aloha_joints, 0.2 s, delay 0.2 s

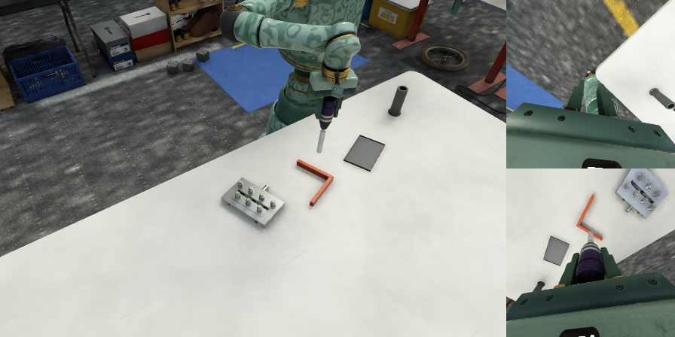R joints 82 89 -69 104 132 -119 96, 384 -502 270, -1 0 -100, -64 -77 1, 37. L joints 60 69 -40 119 140 -140 115, 400 360 267, 0 1 -100, 30 -95 -1, 24. Torso joints 326. Base. Camera 758 -1227 911, -45 51 -74, 75 66 0
[1.049, 1.210, -0.699, 2.077, 2.435, -2.439, 1.999, 0.22, 1.436, 1.545, -1.198, 1.822, 2.301, -2.083, 1.683, 0.34, 0.326, 0.000, 0.000, 0.000]

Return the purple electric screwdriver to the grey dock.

[1.047, 1.211, -0.697, 2.077, 2.434, -2.437, 1.997, 0.22, 1.474, 1.336, -1.182, 1.895, 2.357, -2.187, 1.880, 0.25, 0.326, 0.000, 0.000, 0.000]
